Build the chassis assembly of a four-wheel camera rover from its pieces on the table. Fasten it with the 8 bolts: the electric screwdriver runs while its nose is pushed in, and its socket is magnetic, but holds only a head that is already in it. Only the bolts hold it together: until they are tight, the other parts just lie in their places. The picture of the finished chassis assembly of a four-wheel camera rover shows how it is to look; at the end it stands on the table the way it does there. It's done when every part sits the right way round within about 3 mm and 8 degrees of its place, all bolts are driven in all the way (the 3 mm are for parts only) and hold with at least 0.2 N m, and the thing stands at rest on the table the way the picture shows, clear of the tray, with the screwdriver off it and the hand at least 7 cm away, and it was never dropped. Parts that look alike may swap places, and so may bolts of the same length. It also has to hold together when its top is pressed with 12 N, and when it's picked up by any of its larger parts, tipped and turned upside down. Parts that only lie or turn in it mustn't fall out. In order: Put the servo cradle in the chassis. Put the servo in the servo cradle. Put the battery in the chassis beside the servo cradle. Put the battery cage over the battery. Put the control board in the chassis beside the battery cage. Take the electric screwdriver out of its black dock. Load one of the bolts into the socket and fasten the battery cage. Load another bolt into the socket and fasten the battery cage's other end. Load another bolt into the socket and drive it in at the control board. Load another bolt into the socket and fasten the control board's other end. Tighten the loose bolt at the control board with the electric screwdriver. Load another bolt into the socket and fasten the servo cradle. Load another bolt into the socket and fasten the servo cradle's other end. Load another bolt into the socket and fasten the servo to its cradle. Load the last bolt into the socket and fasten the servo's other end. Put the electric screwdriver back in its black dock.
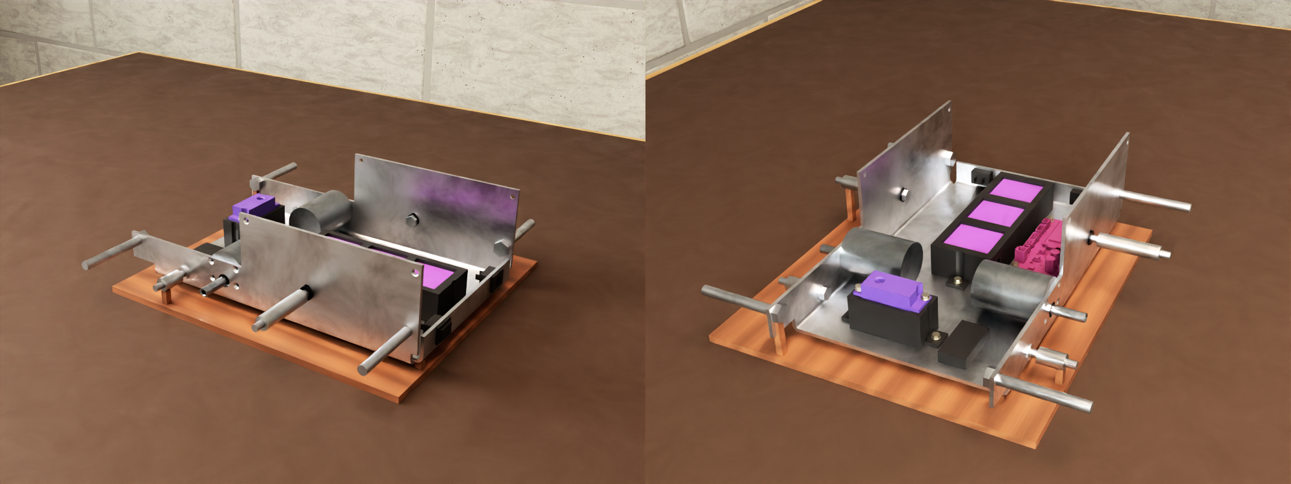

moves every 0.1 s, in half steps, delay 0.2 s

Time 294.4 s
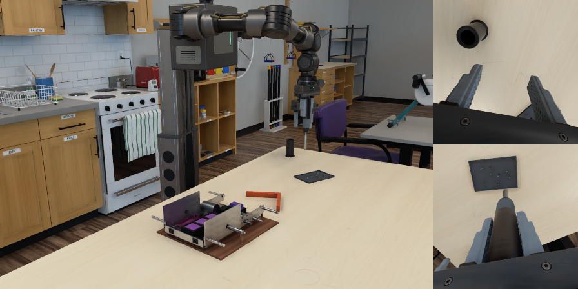C515 R591586668500600500419500441030e551492628 L603613733500600500580500440061e616505780

R499496503 B520498425
R501496506 L499498505 B519498426
R503496505500498500500 L500498507500498500500 B518498431
R507496508 L500498512 B517498433
R511496510500496500500 L504498514498496501500 B516499439
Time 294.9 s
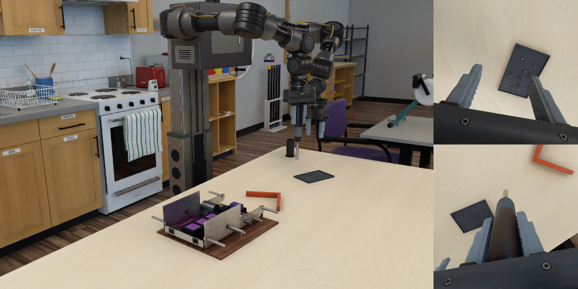C515 R575586632500600500406500467030e525492605 L606613690500600500558500419061e631505730

R515498514500496500500 L507498519498494501500 B514499447
R520498518500494500500 L510500524500494500500 B512499453
R523496519499494498500 L511500526500494500500 B509499460
R524496516499494498500 L512500528500494500500 B507499469
R525496518498494501500 L513498530499494498500 B506499476
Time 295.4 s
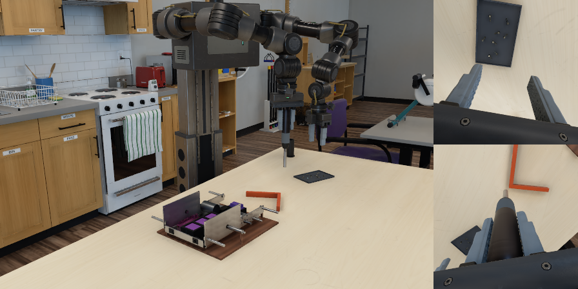C515 R561586611500600501401500484030e506492596 L602613663499600500543500410061e636505696

R527496519498492501500 L515498528499494498500 B504499484
R530496519500492500500 L517500529500492500500
R530496519500492500500 L517500532500492500500
R525496518 L511500526500494500500
R513496511499498498500 L506498515
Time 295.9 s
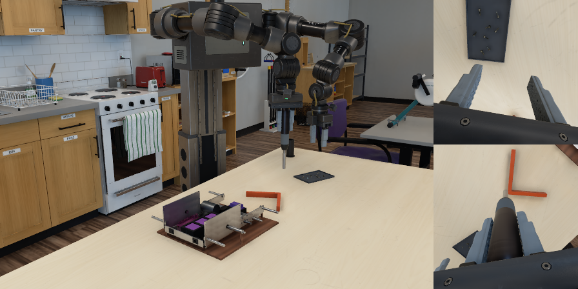C515 R560586607500600501401500486030e505492598 L603613658500600500541500409061e640505690

L500498504500498500500
R499500498
R499500498500498500500 L500500500
R501498502 Le501496497
hold
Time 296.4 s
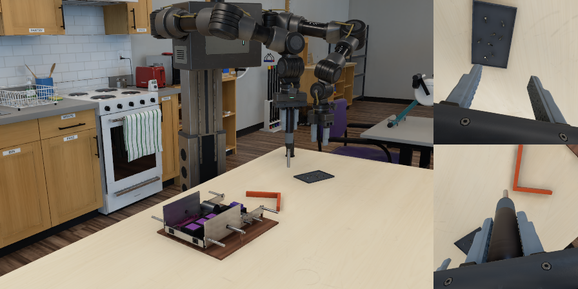C515 R564585610501600500401501484030e508492600 L605613662500600500544500410061e641505693

R502496503
R498498501 B500500500
L497502499
R497500499
hold
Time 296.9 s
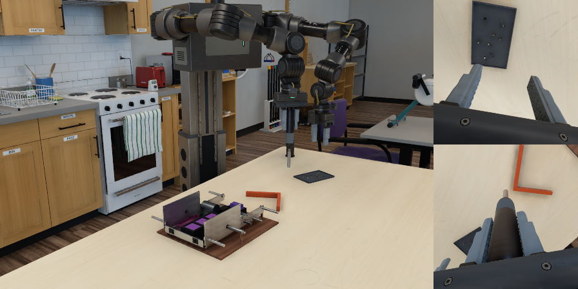C515 R564586610500600500401500483030e508493601 L605613662500600500544500410061e642504692

hold
hold
hold
hold
hold
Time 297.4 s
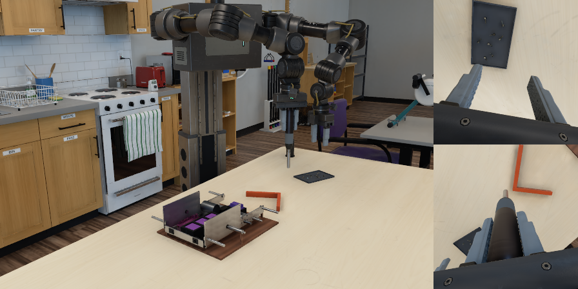C515 R564586610500600500401500483030e508493600 L605613662500600500544500410061e641505692

hold
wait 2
L501500502500502500500
L502506503500508500500
L503514505500516500500
L503524510500526500500e503524512
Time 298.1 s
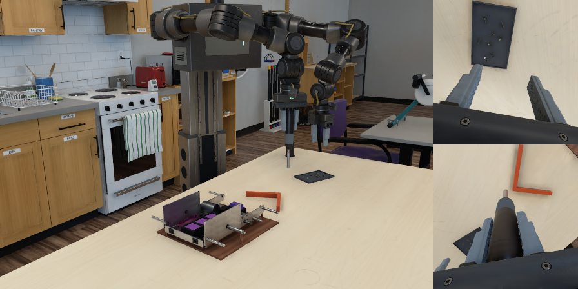C515 R564586610500600500401500483030e508493600 L605613662500600500543500410061e641505692

L505532513500534500500e504536519
L509542515500542500500
L511548514500548500538
L509546515500548500500e501538521
L506542515498546501500
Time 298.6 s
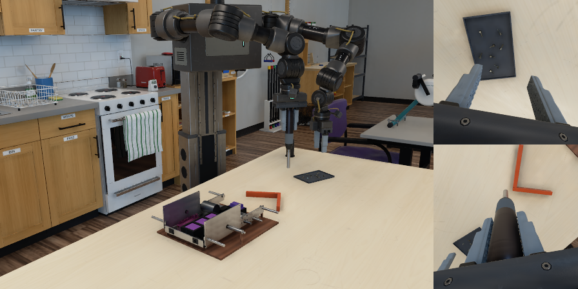C515 R564586610500600500401500483030e508493600 L606620665500600500519500402061e642511695

L508536514497540499500
L506530510499534498500
L505524509500526500500
L501518506500520500500e500516512
L501512506500514500500
